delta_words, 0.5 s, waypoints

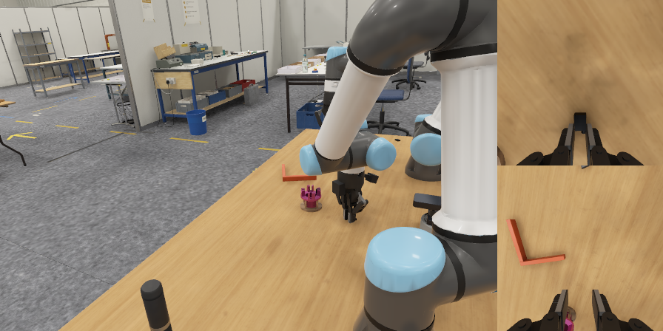R 275 394 1206, -8 99 -9, 97 6 -23, 30. L 263 558 901, 1 100 0, 41 0 -91, 13. Camera 586, -3 38 92, 100 8 0

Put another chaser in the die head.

R left 31 up 19 near 59 tipnear 7 cw 10 tipleft 6 L left 26 up 65 away 12 tipaway 8 ccw 3 tipright 12 close 6
